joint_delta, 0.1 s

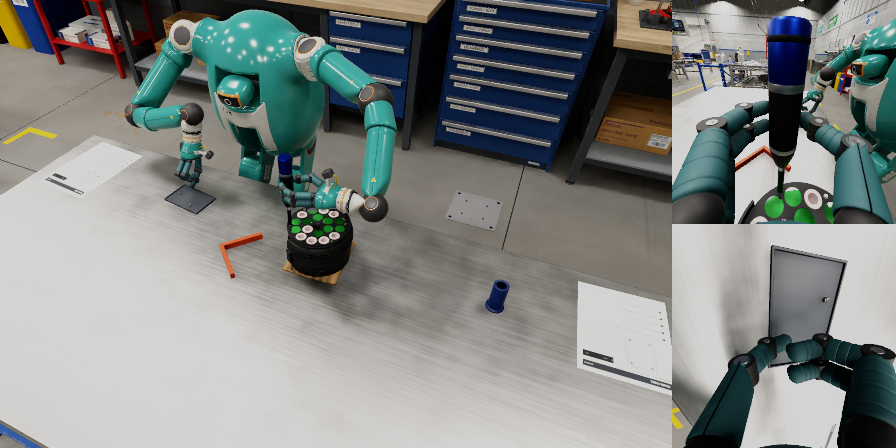R joints 44 36 -55 133 29 -108 79, 336 -98 38, 32 0 -95, 95 1 32, 0, tips 0 0 146, 12 11 108, -12 11 109. L joints 80 78 -106 55 24 103 147, 472 364 267, 0 -100 -1, -100 0 0, 28, tips 0 23 145, 12 -22 146, -12 -22 146. Torso joints 465. Base. Camera 1305 875 1007, -68 -31 -67, -41 91 -1

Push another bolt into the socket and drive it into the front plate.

R500500500499500500500500t500500500i500501500m500500500 L495495500494499501498486t500475489i500520492m500520492 B500500500
